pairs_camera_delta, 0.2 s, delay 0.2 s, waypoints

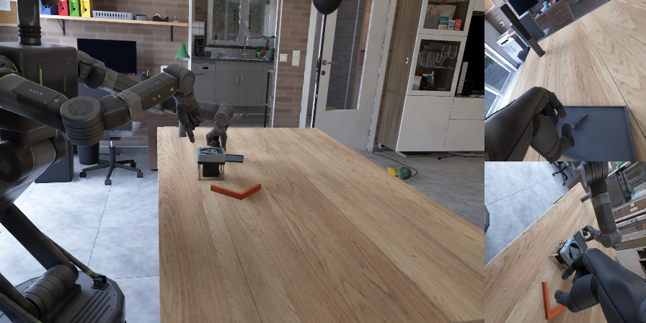R -166 -78 1295, 26 93 25, -18 -21 96, 11, tips 15 29 125, 15 66 125, 6 43 74, -10 40 66, -22 39 60. L -97 -44 1772, 6 93 36, 48 29 -83, 4, tips 17 -33 107, 18 -61 108, 6 -44 74, -10 -40 66, -21 -39 60. Base. Camera 536, 5 -95 -31

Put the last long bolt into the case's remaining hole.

R: position x=-1 y=+0 z=-1 grip=+1 thumb thumb_x=+0 thumb_y=+0 thumb_z=+0 index index_x=+0 index_y=+0 index_z=+0 middle middle_x=+0 middle_y=+0 middle_z=+0 ring ring_x=+0 ring_y=+0 ring_z=+0 little little_x=+1 little_y=+0 little_z=+0 | L: position x=+0 y=+8 z=+3 rotation rx=+0.3 ry=+0.1 rz=-0.1 grip=-1 thumb thumb_x=+0 thumb_y=+0 thumb_z=+0 index index_x=+0 index_y=+0 index_z=+0 middle middle_x=+0 middle_y=+1 middle_z=+0 ring ring_x=+0 ring_y=+0 ring_z=+0 little little_x=+0 little_y=+0 little_z=-1 | base forward=+0 left=+0 turn_left=+0.0
